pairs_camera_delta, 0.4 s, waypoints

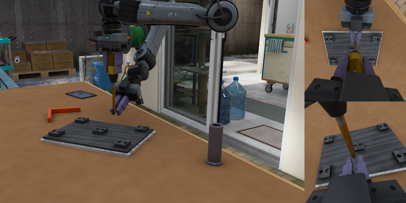R -130 32 1152, -35 71 -61, -91 -11 40, 14. L -135 -112 1099, -1 97 25, 85 14 -51, 35. Base. Camera 400, 1 -97 -26

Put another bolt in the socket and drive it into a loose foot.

R: position x=+0 y=-19 z=+48 rotation rx=+3.5 ry=+7.7 rz=-5.9 grip=-5 | L: position x=+0 y=+2 z=-13 grip=-10 | base forward=+0 left=+0 turn_left=+0.0
